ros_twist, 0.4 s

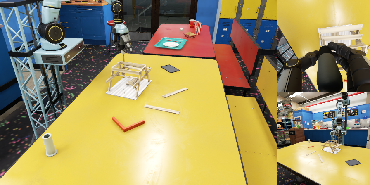R 491 141 247, 7 -4 -100, 90 -42 8, 24, tips 0 -21 176, 30 19 177, 0 26 178, -30 107 171. Base. Camera 826 -1326 729, -12 86 -49, 99 14 -1

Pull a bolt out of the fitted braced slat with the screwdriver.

twist: {linear: {x: 0.004, y: 0.000, z: -0.001}, angular: {x: 0.02, y: 0.05, z: 0.00}}
gripper: {position: 0.009}
thumb: {thumb_x: 0.000, thumb_y: 0.000, thumb_z: 0.000}
index: {index_x: 0.000, index_y: 0.000, index_z: 0.000}
middle: {middle_x: 0.000, middle_y: 0.000, middle_z: 0.000}
ring: {ring_x: 0.000, ring_y: 0.000, ring_z: 0.000}
cmd_vel: {linear: {x: 0.000, y: 0.000}, angular: {z: 0.000}}
